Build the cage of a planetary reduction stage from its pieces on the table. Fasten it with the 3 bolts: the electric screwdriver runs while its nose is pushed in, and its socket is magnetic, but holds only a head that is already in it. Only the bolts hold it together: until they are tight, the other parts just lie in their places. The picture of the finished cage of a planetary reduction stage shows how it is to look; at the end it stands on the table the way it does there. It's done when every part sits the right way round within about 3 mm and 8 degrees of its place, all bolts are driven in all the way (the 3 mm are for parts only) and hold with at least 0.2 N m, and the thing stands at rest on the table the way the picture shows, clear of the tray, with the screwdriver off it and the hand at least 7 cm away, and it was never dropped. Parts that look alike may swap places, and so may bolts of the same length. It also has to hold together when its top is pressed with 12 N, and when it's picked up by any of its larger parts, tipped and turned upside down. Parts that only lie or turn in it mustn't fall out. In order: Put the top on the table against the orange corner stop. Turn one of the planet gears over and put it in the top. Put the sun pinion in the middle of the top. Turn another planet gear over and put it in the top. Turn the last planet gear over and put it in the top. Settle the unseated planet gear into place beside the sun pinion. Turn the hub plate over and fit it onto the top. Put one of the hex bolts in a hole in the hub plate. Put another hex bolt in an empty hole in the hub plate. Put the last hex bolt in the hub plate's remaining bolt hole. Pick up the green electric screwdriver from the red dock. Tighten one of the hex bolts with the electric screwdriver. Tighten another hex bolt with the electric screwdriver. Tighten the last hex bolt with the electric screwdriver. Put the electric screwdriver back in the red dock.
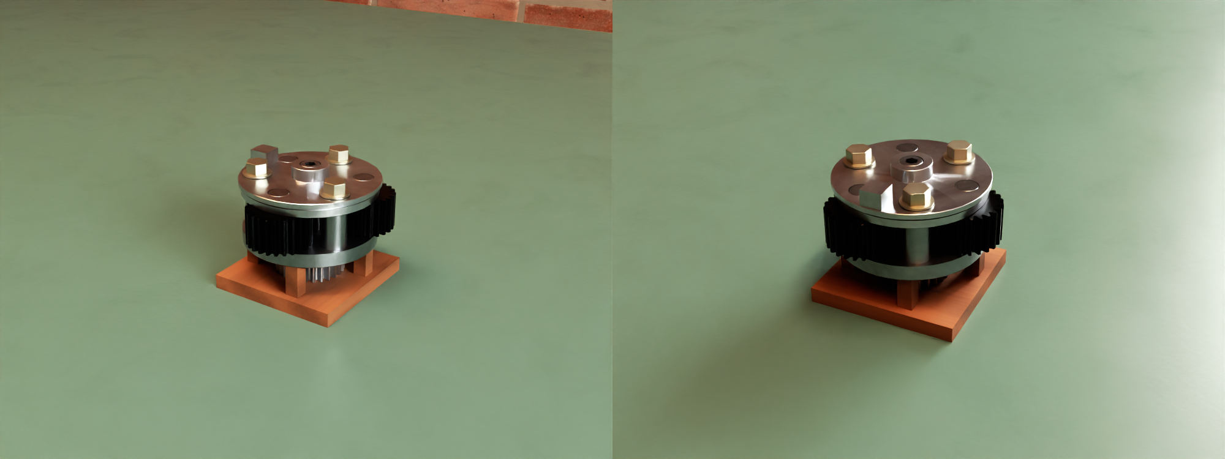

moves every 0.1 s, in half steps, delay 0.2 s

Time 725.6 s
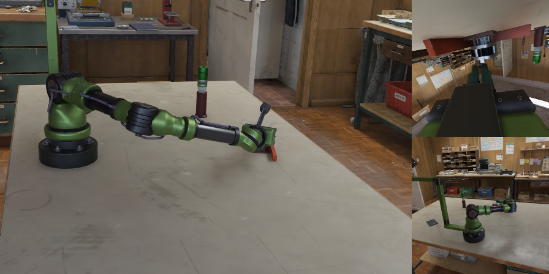C520 R553644657532520593406499533011e464613577

R500502500
R500502500
hold
R500502500
R500502500
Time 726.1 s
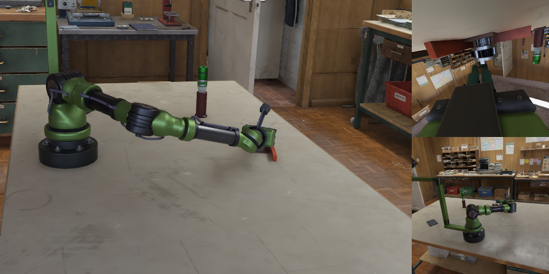C520 R553645657532519593406499533011e464613577

hold
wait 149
R500502500
hold
R500504500
hold
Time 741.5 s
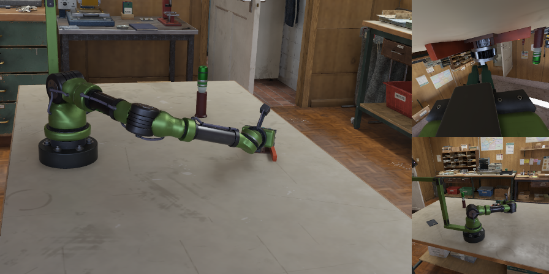C520 R553646657532519593406499533011e464614577

R500504500
hold
hold
hold
hold
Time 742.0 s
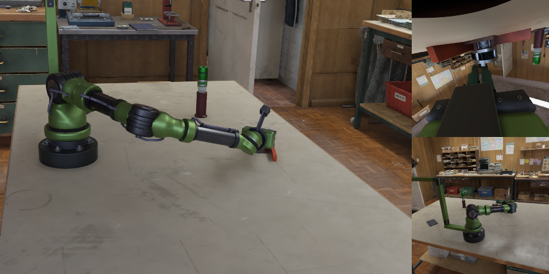C520 R553646657532519593406499533011e464614577

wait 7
R500502500500500500515
R500502500500500500510
hold
hold
hold
R498502502
R498500502
R500494502
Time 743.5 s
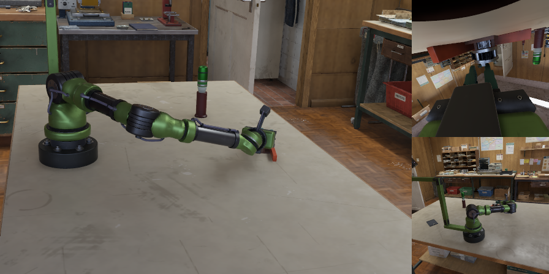C520 R553646657532519593406499533020e464614577

R500486500
R500476500
R500470500
R500474502
R500484502
